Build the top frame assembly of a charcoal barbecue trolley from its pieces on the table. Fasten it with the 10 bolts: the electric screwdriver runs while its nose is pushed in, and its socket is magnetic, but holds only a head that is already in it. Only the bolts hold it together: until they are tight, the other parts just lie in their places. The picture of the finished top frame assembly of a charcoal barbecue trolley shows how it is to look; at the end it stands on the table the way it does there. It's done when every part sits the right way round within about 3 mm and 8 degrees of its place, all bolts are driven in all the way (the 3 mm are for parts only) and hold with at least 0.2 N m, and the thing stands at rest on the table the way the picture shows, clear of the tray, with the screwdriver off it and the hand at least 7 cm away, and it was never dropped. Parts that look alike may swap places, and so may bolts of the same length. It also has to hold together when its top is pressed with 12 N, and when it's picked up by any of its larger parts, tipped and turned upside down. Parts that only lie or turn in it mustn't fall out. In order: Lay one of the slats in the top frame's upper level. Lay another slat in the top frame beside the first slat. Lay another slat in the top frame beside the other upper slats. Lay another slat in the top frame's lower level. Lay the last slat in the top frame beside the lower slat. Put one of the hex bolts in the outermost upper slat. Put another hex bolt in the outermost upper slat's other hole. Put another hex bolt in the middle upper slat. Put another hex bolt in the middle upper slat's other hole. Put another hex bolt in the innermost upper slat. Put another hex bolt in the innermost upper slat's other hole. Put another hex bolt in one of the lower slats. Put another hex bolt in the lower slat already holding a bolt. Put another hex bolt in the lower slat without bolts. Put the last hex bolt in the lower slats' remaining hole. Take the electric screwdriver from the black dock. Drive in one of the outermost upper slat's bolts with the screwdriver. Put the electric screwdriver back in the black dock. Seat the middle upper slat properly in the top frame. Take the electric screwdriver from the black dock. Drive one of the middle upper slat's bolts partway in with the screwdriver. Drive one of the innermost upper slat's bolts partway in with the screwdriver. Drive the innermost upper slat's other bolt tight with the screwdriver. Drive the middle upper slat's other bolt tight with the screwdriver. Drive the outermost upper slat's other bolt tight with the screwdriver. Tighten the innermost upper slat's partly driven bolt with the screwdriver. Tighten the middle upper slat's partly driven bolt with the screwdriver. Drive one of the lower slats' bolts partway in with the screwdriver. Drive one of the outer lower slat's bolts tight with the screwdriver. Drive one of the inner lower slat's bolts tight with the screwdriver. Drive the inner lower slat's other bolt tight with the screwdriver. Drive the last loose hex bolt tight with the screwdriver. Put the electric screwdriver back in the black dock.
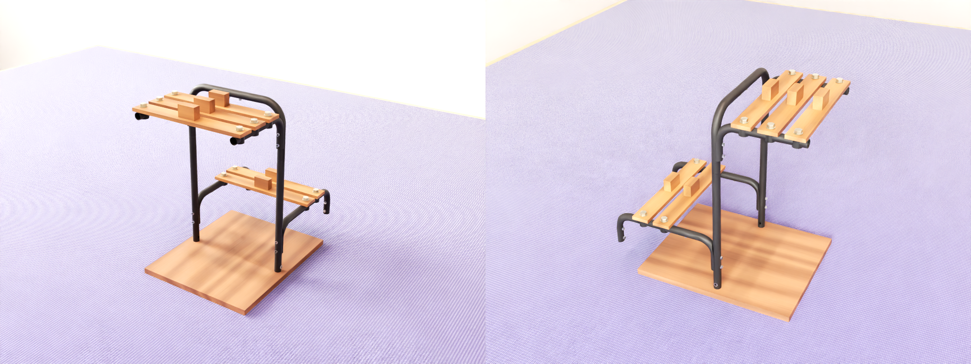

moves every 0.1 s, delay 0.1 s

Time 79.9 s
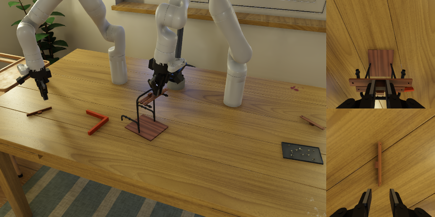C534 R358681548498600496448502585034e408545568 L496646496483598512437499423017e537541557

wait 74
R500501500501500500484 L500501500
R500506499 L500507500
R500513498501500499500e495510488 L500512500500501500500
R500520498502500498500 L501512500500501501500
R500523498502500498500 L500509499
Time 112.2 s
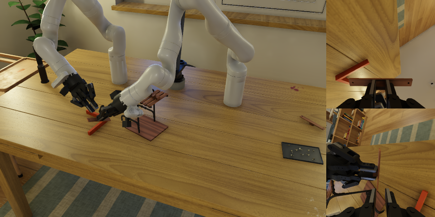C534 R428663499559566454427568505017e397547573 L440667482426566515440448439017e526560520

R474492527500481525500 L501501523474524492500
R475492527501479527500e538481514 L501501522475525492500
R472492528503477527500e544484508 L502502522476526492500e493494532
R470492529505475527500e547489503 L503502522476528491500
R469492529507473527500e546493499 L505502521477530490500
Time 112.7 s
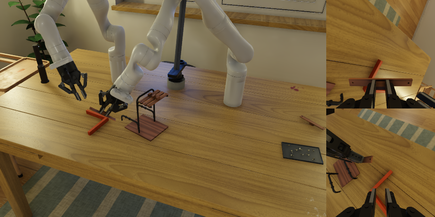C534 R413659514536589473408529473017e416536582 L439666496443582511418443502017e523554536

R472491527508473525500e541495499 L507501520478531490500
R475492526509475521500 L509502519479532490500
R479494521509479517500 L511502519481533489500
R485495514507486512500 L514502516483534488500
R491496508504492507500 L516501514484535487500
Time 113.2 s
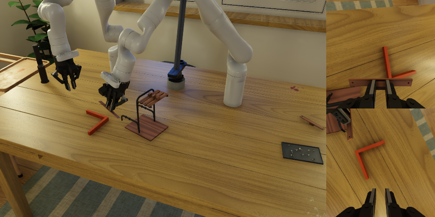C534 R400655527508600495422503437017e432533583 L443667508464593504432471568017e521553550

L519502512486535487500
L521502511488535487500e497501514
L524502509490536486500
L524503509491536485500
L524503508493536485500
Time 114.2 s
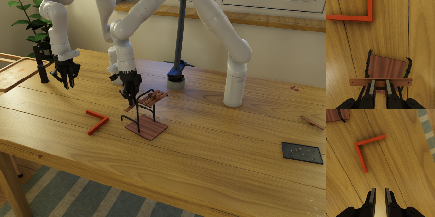C534 R398654529504600498425501434017e434533584 L467670521510599489548505588017e520553560

L508513503500510494500
L504512501500503498500
hold
hold
hold
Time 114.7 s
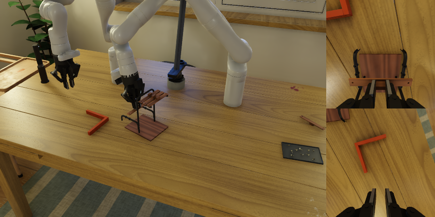C534 R398655529504600498425501434017e434533584 L472675523518598487564499577017e517556560

L500500500
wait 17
L500501500
L500505500
L500511500
L500512499
L500510499
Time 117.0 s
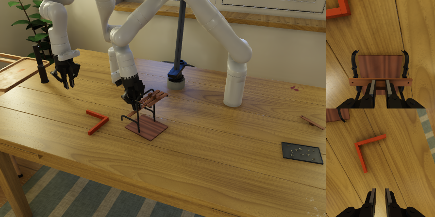C534 R398654529504600498425501434017e434533584 L472678522518598487564498577017e516557560

L500505500
hold
hold
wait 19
L500501499
hold
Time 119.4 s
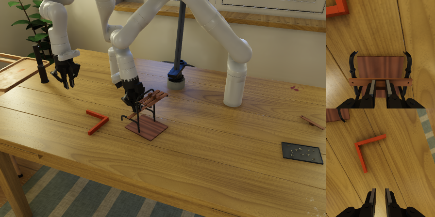C534 R398654529504600498425501434017e434533584 L472680522518598487564499577017e515558560

L500502499
hold
L500501500
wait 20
L500501500500500500515
L500501500500500500508
hold
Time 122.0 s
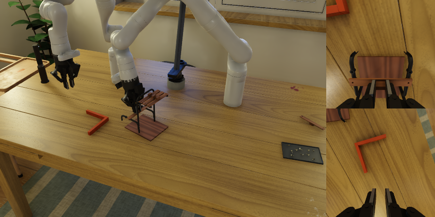C534 R398654529504600498425501434017e434533584 L472681522518598487564499577017e515558559

hold
hold
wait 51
L500500500
L499495501
L499488502
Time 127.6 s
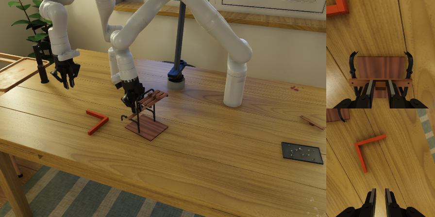C534 R398654529504600498425501434017e434533584 L472681522518598487564498577025e515558559

L500478504
L505471506501500500500
L515465511502501501500e527476507
L526463516502501502509
L531461518503501502500
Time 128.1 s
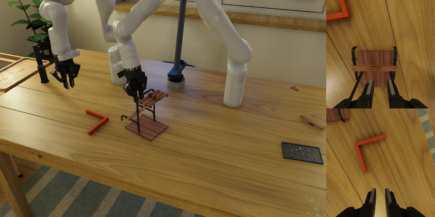C534 R398655529504600498425501434017e434533584 L476666526516598489564498577025e522551561

L534461516503501502500
L537463516503501502500
L540466515504501502500
L544470511504501502500
L547476508504502502500
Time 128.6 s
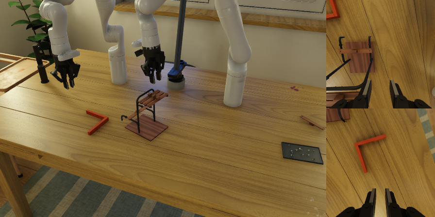C534 R398655529504600498425501434017e434533584 L496647534511599495566497575034e549534563

L550483505505502503500
L553489501506501503500
L555494498505501503500
L554497496505502503500
L553499494505502503500
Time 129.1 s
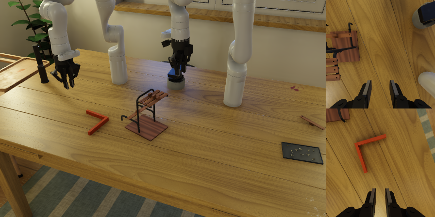C534 R398655529504600498425501434017e434533584 L524639536504600503569495572034e582526560

L553500493505502503500
L554500494505502504500e551504504
L554500495505502504500
L554501496505502503500
L553500496504502503500e544511510
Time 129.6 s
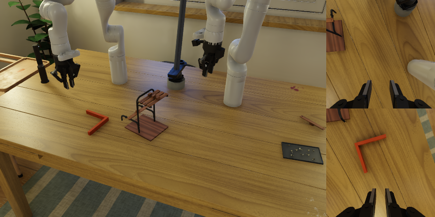C534 R398655529504600498425501434017e434533584 L553639532496599513572494569034e610527563

L554500495504502503500
L555500494504501503500
L554500494505501503500
L554500494505502503500e533515507
L554500493504502502500
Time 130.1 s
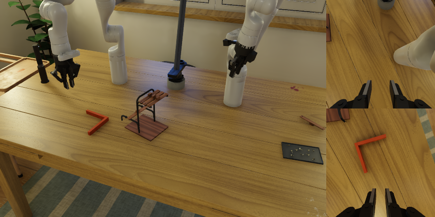C534 R398655529504600498425501434017e434533584 L580639530489597520575494566034e633535569

L554500493504502502500
L554500493504502502500
L555500492504502502500
L555499492505502502500
L555499492505502503500
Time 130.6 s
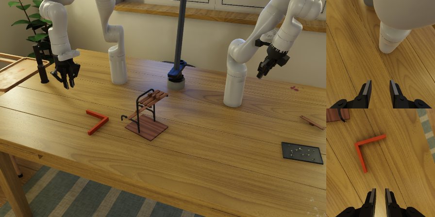C534 R398655529504600498425501434017e434533584 L612639527482594529578496563034e652546572

L555499492505502503500
L555500493505502502500e525522492
L555500493504502502500
L555502492504502503500
L554506490505502503500e523527482
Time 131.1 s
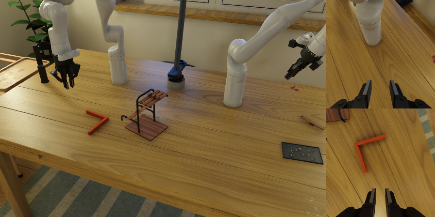C534 R398654529504600498425501434017e434533584 L642639524475589537580498560034e669560570

L552511488505502502500
L549517485504502502500e514519472
L546523483504501502500e512519469
L541529480504501501500
L537534478503501501500
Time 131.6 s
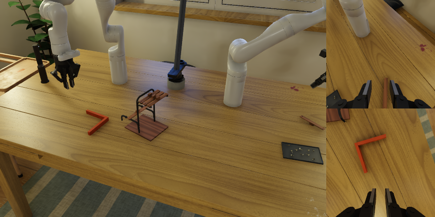C534 R398654529504600498425501434017e434533584 L668648517469584545582500558034e680574558

L533537477503502501500
L530540477502501501500
L527541476502501501500e507535465
L526539478502501500500
L520534482
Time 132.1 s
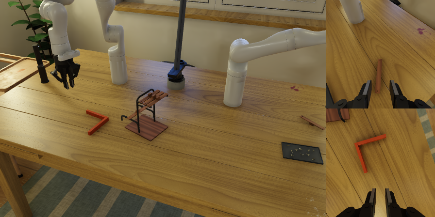C534 R398654529504600498425501434017e434533584 L684669505465580550583501556034e688596540

L513529489500500499500
L507522493500500499500
L503516496
L501508498
hold
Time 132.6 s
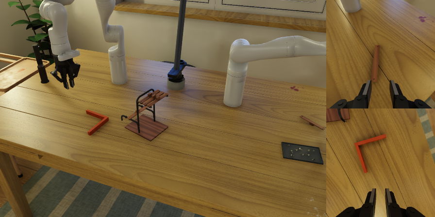C534 R398654529504600498425501434017e434533584 L689682501465579551583501556034e689608531

hold
hold
L501499499
hold
hold
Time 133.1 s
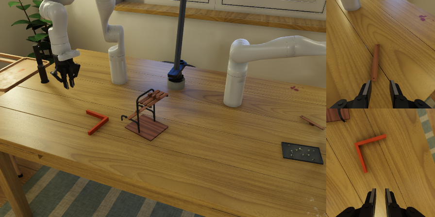C534 R398654529504600498425501434017e434533584 L689682501466579551583501556034e689608532

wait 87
L499501500500501500503
L496504500
L493508501500502500496
L489514502500503500500
L487517503500503501500
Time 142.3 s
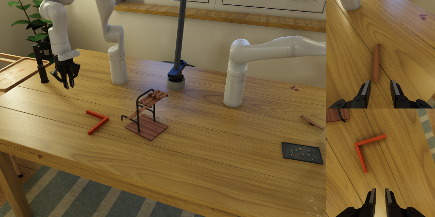C534 R398654529504600498425501434017e434533584 L687684501467579551584500554037e689608532

L488516504500503501500
L492513505
L494511505
L495510507
L495508506
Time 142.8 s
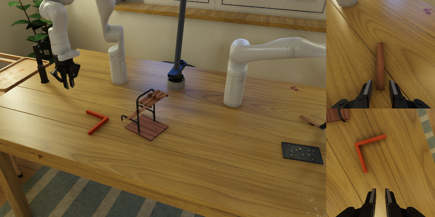C534 R398654529504600498425501434017e434533584 L682691503468579553586501551032e691612534

L497507504
L499504502
hold
hold
L500499500499500500468
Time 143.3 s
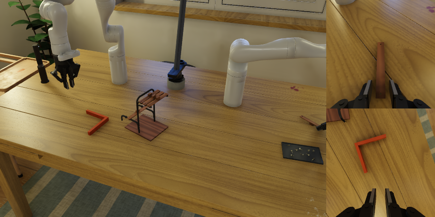C534 R398654529504600498425501434017e434533584 L681695505468579552586501551032e691613536

hold
L500500500
hold
hold
hold
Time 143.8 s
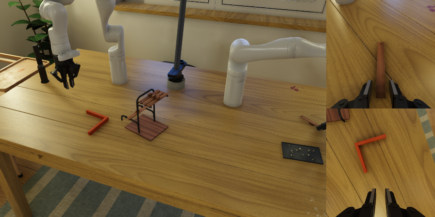C534 R398654529504600498425501434017e434533584 L681694505468579552586502551032e691613536

hold
hold
hold
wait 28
R501500500500501500513 L500498500
R503500498500505499500 L500492500
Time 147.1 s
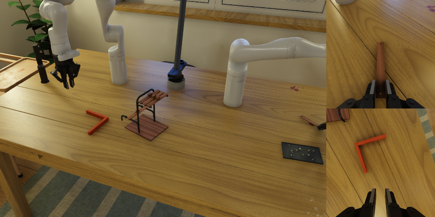C534 R398654529504600498425501434017e434533584 L681694505468579552586502551016e691613536

R505499495499511497500 L498485499501499499500e497486499
R509499491498519495500 L493477498502497498500
R512499489498526493500e504503493 L485473497503494498500e494477498
R514499488498529491500 L476476495504489496500e493475498
R513498488498529491500 L468483494505485495500
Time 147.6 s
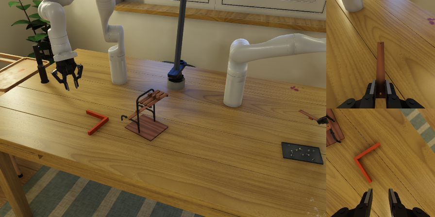C534 R403654524511599493408507462030e434534582 L676684504467579552582497556016e690605536

R512498488499528491500e503503493 L464486493506483495500
R513498488500527490500 L464487493507482495500e493482495
R514498488501526490500 L463487492507482495500
R513498487502527490500 L461487492508482495500
R514498487502528489500 L460487492508481495500
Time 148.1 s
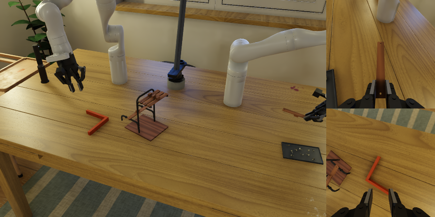C534 R410653517522596484404524512030e436535579 L656676500460577550560480578016e685594533

R514498487503528488500 L459487492509481495500
R514498487504528487500 L458486491509481494500e487479491
R514499486505529486500 L457486490510480494500
R515498486506530485500 L456485490511480494500
R516498486507530485500 L455486491511480495500e483479489
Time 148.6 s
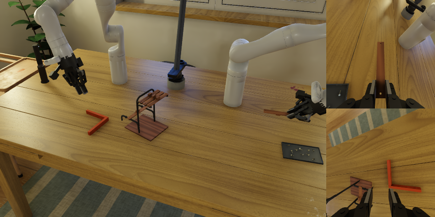C534 R418652509534591477432541561030e436537574 L632669495452573548526460588016e679584529

R515497485507529484500 L454486491512480495500
R516498486508528484500 L456486491512480495500
R514498486509527484500 L456485491512480495500
R516498486510526483500e501508486 L456485491512481495500e480480489
R515499486511526482500 L456486491513481495500
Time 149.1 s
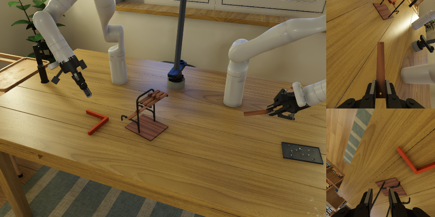C534 R426650501545584469487540591030e435540569 L607661490442568545490440579016e670573522

R516498486512525482500 L457488490514482495500
R514498487512524482500 L458489491514482496500
R514497487512523482500 L458489491514483496500e478486488
R514498487513522482500 L457489491514483495500
R514498486514521481500 L457489491514483495500
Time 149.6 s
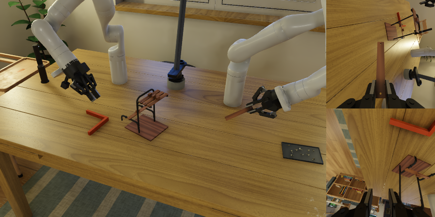C534 R432649494555576465535517592030e435544562 L586655484435563542464426556016e658565515

R513498486514521481500 L458490492515483496500
R513498487515520481500 L458491492515484497500e479492487
R514498487515519481500 L458492491515485497500
R514498487516518481500 L458493491515485496500
R513497488516517481500e499510488 L458494491516484496500
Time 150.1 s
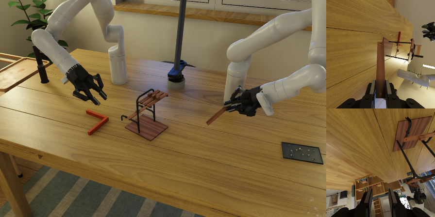C534 R440649486566564461568471568030e433549556 L561650478427557539445418517016e646560507

R514498488516516480500 L458494491516485497500
R514498488516515480500 L460495491516486497500e478497486
R513498488517514480500 L460495491516486497500
R512497488517514481500 L460494491516486497500
R513498488517513480500 L460495492516487497500
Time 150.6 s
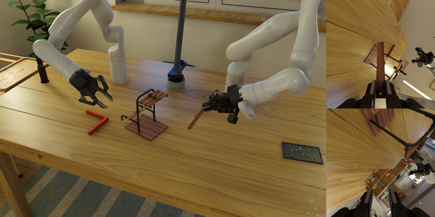C534 R447648480576551459564430532030e432554550 L539648472421551535440423476016e634558499

R514498488517512480500 L459495492517487497500e478501486
R515500486518511480500 L455495491519486498500
R519499485517510481500 L451494490521485497500e473503484
R520503485512507486500 L447494489523485497500
R520504487506504492500 L445493488524485497500e468506483
